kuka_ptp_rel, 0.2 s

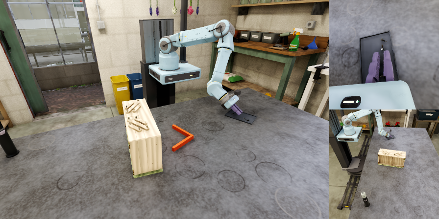R joints -31 71 -28 107 141 68 13, 662 141 36, 76 35 -55, 42 -91 0, 10. Torso joints 577. Base. Camera 1269 -565 521, -81 35 -48, 40 91 -2

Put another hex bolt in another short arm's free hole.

PTP_REL {A1 0.02, A2 0.20, A3 0.05, A4 -0.05, A5 0.08, A6 0.16, A7 -0.12}
